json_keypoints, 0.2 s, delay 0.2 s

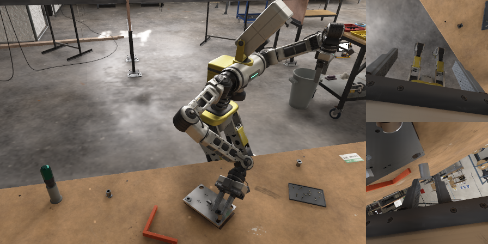R 330 -622 89, 7 -88 -46, 97 -5 24, 29. L 392 98 400, 1 0 -100, 0 -100 0, 110. Base. Camera 616 -1223 925, -51 65 -57, 78 63 2
{"right": {"points": [321.3, -516.0, 144.2, 305.8, -620.7, 82.6, 353.4, -623.3, 94.7]}, "left": {"points": [391.2, 97.2, 519.7, 392.3, 32.5, 399.5, 392.1, 162.5, 399.9]}, "base": [0.0, 0.0, 0.000]}

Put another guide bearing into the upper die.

{"right": {"points": [320.3, -516.0, 138.4, 318.4, -621.5, 80.3, 338.2, -622.6, 85.2]}, "left": {"points": [391.2, 97.3, 519.7, 392.2, 32.7, 399.5, 392.0, 162.7, 399.9]}}
